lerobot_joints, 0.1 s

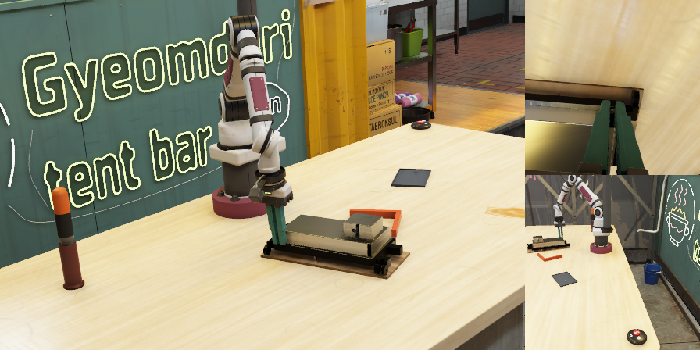R joints 31 37 110 -4 44 -156, 322 -169 50, -3 11 -99, -96 -29 0, 6. Camera 1545 -1274 748, -72 63 -31, 67 74 -7
{"j1.pos": 30.8, "j2.pos": 37.5, "j3.pos": 109.7, "j4.pos": -3.8, "j5.pos": 44.1, "j6.pos": -155.6, "grip.pos": 8}

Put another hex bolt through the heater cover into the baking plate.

{"j1.pos": 30.8, "j2.pos": 37.6, "j3.pos": 109.7, "j4.pos": -3.7, "j5.pos": 43.9, "j6.pos": -155.5, "grip.pos": 7}
